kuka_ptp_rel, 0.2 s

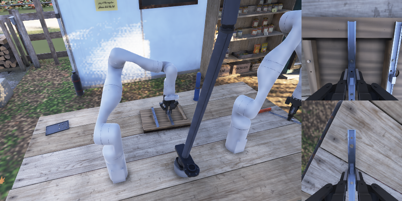R joints -68 33 21 112 -19 38 -48, 114 -736 841, 0 0 -100, -53 85 0, 15. L joints 17 64 -64 86 60 70 94, 416 -56 818, 0 2 -100, 7 100 2, 16. Camera -545 268 1596, 81 -17 -56, -24 -97 -5

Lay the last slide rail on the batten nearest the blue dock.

R: GRIP(0.0)
L: GRIP(0.4)
